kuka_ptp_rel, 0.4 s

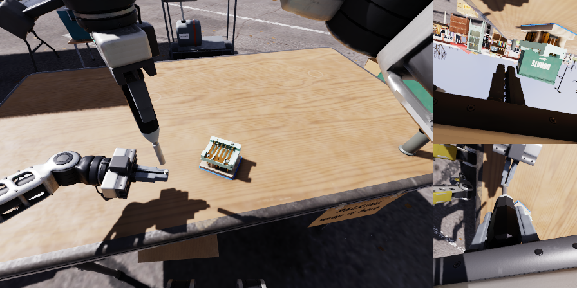R joints 105 -8 -81 76 -76 100 -37, 363 121 312, 0 -1 -100, 83 55 -1, 34. L joints 16 60 -43 104 138 -52 -97, 361 131 103, 6 -97 -24, 100 6 0, 4. Torso joints 390. Base. Head 0 49. Camera 118 0 500, 66 0 -75, 0 -100 0

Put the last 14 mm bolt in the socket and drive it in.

R: PTP_REL {A1 -0.80, A2 0.16, A3 -0.62, A4 0.69, A5 -0.58, A6 -0.74, A7 0.25}
R: GRIP(0.0)
L: GRIP(0.0)
